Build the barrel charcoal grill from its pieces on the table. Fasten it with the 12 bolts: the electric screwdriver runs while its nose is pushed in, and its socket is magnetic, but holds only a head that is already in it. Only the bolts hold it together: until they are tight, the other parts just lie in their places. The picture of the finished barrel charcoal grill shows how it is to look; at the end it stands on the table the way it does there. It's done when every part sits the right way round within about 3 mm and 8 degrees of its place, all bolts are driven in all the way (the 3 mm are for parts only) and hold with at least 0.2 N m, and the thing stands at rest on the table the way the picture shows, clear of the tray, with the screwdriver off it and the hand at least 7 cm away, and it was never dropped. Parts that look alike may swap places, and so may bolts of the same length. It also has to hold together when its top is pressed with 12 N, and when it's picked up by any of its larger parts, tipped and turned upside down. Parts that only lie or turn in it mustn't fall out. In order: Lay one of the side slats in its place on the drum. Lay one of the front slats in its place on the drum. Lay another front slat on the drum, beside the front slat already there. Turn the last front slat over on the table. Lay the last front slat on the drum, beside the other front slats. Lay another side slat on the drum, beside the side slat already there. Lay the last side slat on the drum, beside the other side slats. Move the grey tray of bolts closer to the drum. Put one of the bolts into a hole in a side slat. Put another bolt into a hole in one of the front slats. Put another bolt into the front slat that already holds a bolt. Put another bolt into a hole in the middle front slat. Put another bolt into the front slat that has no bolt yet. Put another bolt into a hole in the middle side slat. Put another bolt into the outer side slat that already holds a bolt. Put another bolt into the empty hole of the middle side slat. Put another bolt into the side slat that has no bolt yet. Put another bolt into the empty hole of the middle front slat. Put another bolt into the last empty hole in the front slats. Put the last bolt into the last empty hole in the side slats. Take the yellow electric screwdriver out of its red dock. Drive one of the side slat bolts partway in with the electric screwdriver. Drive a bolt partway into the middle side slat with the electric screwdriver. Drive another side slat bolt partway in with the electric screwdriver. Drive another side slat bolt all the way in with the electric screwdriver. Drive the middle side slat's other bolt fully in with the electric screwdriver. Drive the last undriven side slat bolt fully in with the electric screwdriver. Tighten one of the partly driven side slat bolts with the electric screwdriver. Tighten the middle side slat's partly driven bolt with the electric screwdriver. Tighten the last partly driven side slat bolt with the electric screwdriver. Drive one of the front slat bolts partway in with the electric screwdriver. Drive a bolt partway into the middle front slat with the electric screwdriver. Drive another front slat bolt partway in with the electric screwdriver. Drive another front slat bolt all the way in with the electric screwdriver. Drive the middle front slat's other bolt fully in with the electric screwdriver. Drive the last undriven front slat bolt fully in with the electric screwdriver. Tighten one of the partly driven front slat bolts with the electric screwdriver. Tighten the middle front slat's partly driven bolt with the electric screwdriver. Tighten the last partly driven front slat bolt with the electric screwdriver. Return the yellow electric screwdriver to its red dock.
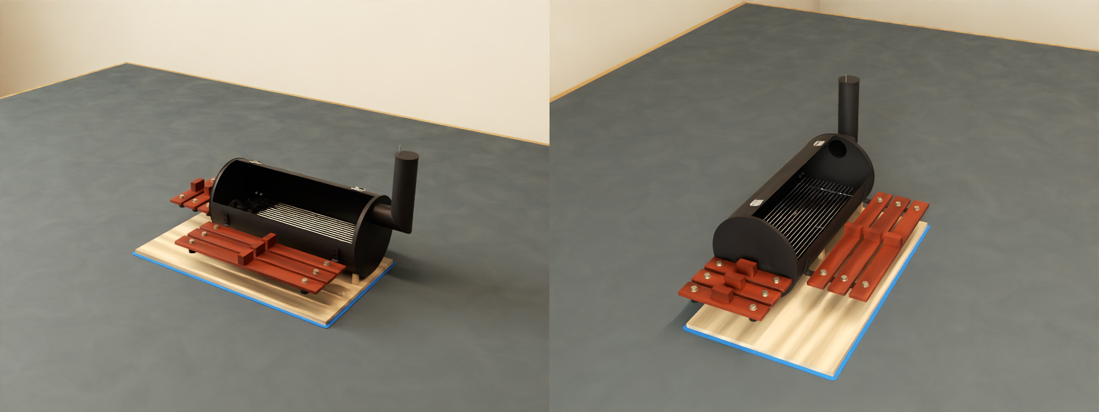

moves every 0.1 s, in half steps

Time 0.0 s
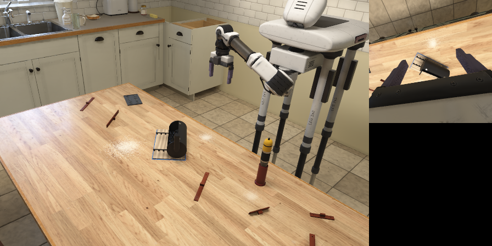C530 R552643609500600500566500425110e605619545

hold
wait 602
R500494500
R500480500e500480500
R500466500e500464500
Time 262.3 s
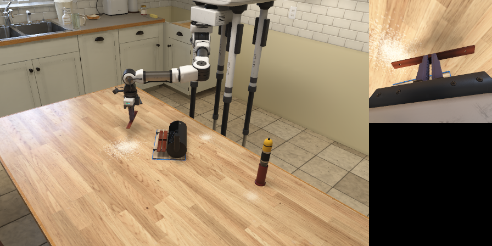C530 R443700603500600500509500600007e529637623

R580500424500494500500e561502499
R580502422500496498500
R580502424500496498500
R580502424500494500500
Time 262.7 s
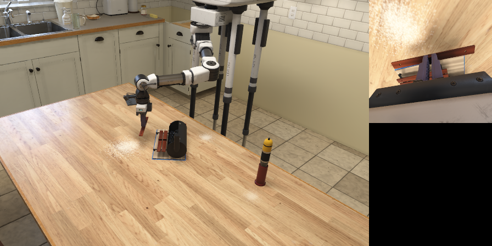C530 R460700587500600500505500600007e541637623

R578504426500494500500
R575510429500494500500
R553520448
R528528472
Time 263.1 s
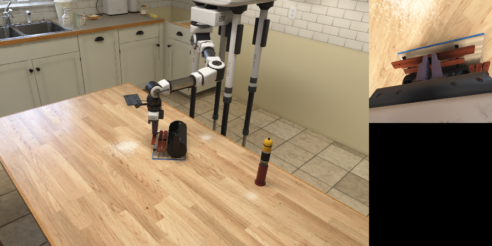C530 R474703574500600501502499600007e548637624

R509522491
R504510497
hold
hold
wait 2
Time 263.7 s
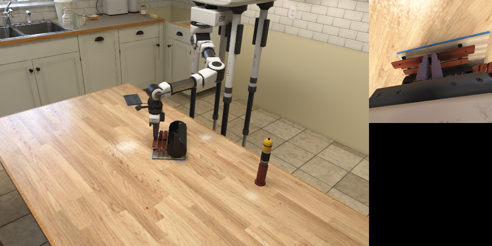C530 R474706573500600500502500600007e548638624

hold
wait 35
R500508500
R498520500
R498524502
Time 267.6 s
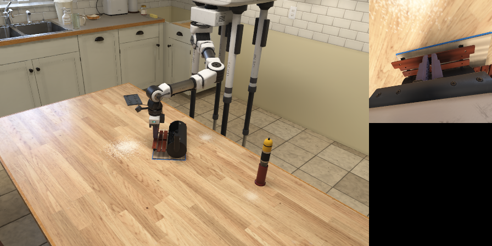C530 R474708573500600500502500600007e548639624

R500522502
R500516500
R500512500
R500508500
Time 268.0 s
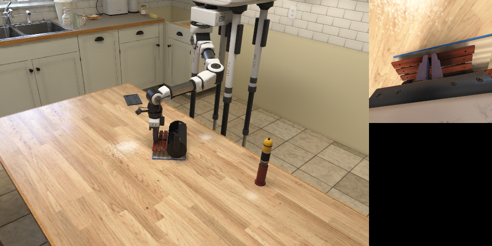C530 R474711574500600500502500600007e547641625

R500506500
R500504498
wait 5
R500502500500500500508
hold
hold
